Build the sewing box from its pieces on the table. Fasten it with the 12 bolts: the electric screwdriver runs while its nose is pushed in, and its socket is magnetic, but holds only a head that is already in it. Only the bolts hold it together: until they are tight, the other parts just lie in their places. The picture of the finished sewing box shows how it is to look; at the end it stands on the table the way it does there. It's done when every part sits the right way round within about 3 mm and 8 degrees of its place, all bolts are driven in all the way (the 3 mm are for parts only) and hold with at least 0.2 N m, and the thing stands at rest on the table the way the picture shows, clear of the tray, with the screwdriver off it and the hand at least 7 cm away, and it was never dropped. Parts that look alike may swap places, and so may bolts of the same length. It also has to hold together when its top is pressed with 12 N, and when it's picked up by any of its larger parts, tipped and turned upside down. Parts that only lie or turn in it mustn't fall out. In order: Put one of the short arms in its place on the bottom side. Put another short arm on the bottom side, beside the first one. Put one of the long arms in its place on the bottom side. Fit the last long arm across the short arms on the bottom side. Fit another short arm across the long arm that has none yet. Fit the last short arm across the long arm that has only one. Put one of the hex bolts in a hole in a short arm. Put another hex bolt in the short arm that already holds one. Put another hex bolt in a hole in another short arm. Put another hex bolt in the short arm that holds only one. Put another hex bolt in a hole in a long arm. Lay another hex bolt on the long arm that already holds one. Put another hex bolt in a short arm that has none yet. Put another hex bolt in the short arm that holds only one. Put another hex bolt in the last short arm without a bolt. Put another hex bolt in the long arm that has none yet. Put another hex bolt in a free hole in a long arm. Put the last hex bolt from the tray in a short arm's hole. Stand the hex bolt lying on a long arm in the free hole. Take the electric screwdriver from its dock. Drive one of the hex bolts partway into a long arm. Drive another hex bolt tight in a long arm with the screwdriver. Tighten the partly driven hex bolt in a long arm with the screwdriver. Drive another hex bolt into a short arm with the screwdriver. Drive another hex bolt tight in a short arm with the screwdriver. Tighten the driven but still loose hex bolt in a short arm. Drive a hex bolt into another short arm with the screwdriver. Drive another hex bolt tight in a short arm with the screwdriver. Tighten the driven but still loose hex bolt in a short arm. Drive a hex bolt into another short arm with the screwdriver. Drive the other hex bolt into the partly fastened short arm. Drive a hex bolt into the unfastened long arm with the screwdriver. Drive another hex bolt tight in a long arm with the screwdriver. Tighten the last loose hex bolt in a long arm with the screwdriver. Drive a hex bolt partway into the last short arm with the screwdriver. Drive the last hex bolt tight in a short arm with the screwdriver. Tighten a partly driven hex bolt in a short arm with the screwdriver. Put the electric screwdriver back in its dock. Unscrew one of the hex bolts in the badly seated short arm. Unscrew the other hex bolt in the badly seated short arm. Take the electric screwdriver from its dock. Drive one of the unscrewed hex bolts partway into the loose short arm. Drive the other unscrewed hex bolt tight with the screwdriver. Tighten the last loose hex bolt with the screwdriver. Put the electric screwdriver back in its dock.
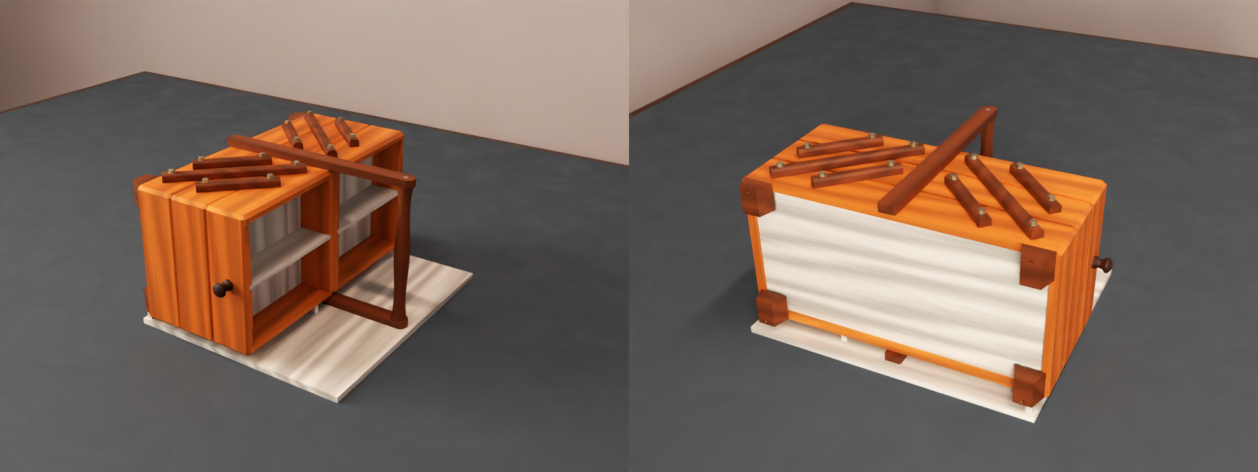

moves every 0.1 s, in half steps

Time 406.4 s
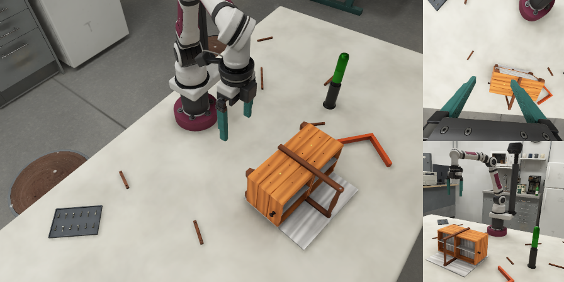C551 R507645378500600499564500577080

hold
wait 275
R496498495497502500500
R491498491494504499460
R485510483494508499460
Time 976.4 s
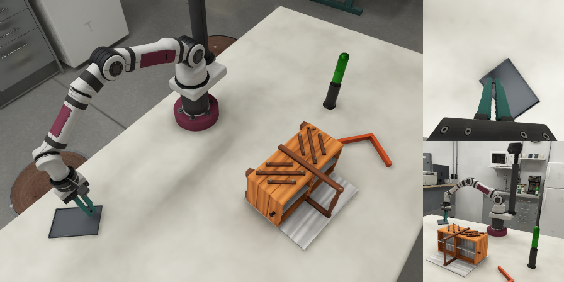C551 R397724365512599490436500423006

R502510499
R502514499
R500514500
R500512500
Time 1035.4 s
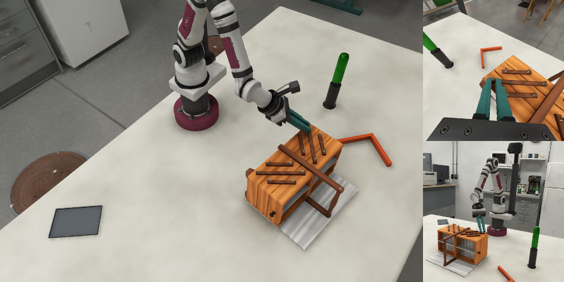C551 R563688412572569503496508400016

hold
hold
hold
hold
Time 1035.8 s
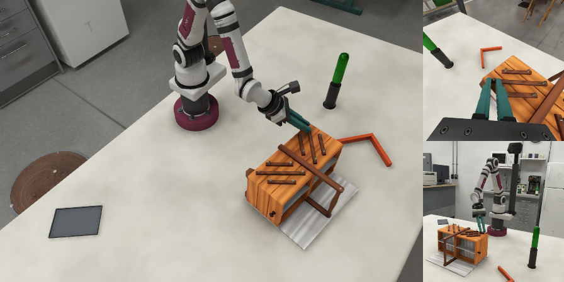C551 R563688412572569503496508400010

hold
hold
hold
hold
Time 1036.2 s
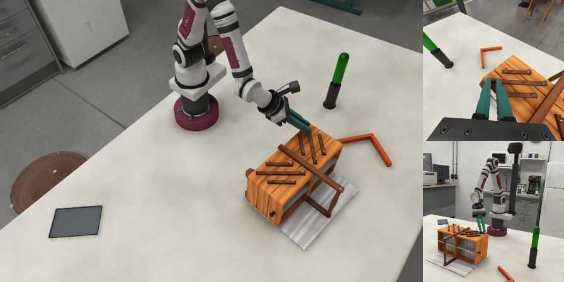C551 R563688412572569503496508400010

hold
hold
hold
hold
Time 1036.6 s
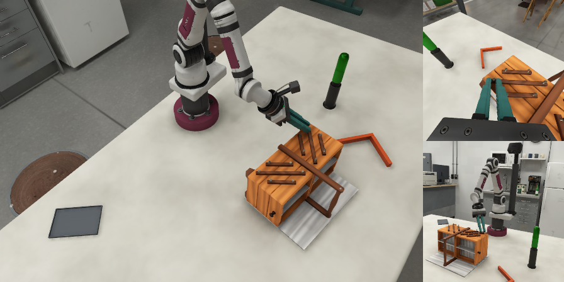C551 R563688412572569503496508400010

hold
hold
hold
hold
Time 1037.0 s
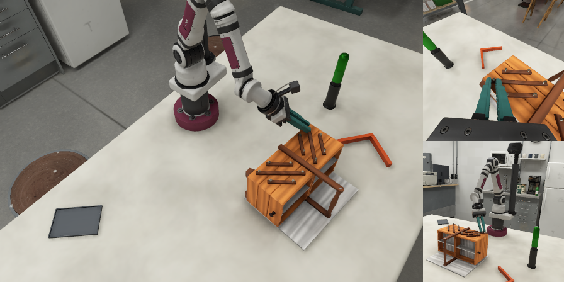C551 R563688412572569503496508400010

hold
hold
hold
hold
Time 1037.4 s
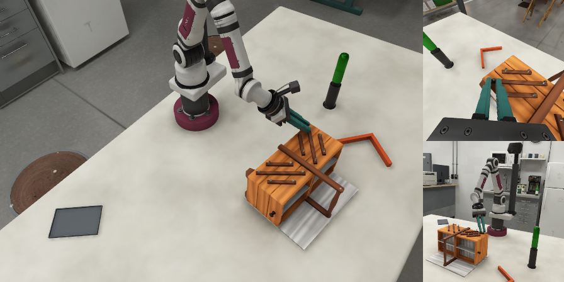C551 R563688412572569503496508400010

hold
hold
hold
hold
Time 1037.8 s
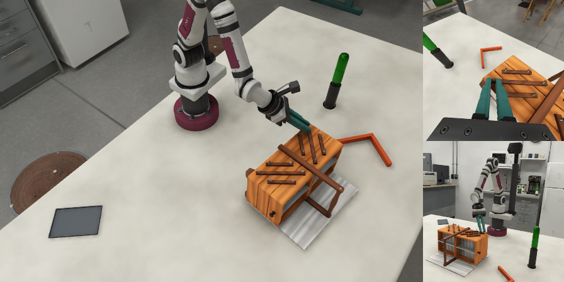C551 R563688412572569503496508400010

hold
hold
hold
hold
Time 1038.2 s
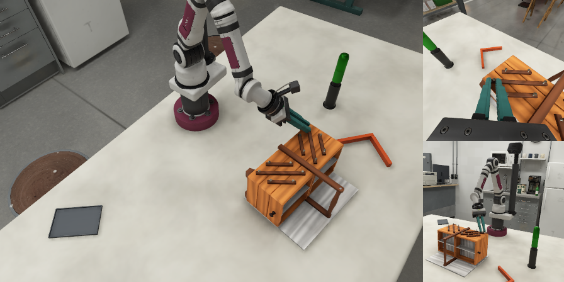C551 R563688412572569503496508400010

hold
hold
hold
hold
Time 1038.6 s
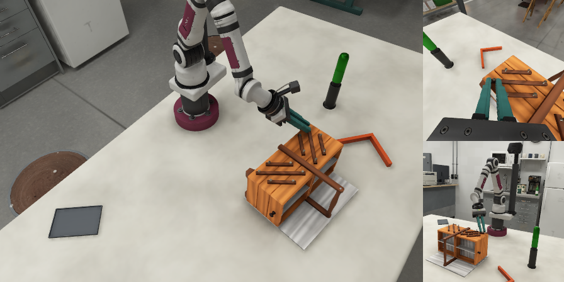C551 R563688412572569503496508400010

hold
hold
hold
hold
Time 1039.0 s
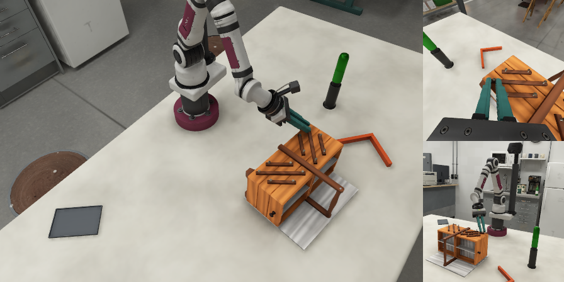C551 R563688412572569503496508400010

hold
hold
hold
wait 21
R502496499
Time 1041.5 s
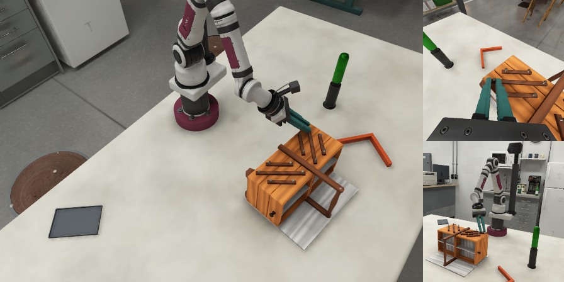C551 R563688412572569503496508400010

R502492499
R500488500
R501482502498498501540
R503476508494492502540
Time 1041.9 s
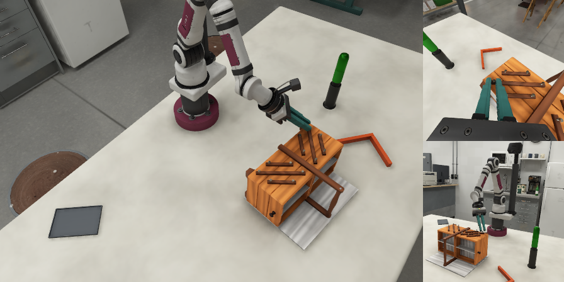C551 R563686412572569503496508400014

R508474514490484503540
R513472525482474506533
R516472535477466509500
R519472543473458510500
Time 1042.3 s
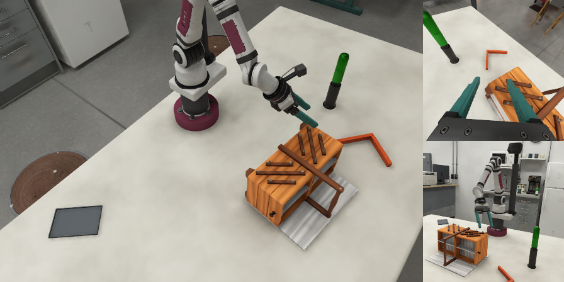C551 R566680417568573506514495401062

R520474548470454509500
R521478549469454508500
R519482550469454508500
R518484549470454509500
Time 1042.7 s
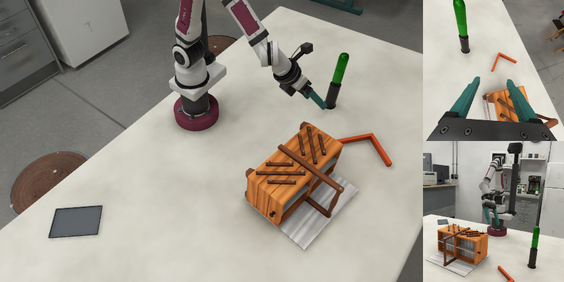C551 R570675428560579509546475415062

R518486549470454509500
R520486552469454508500
R520486555467454506500
R521486554467456506500
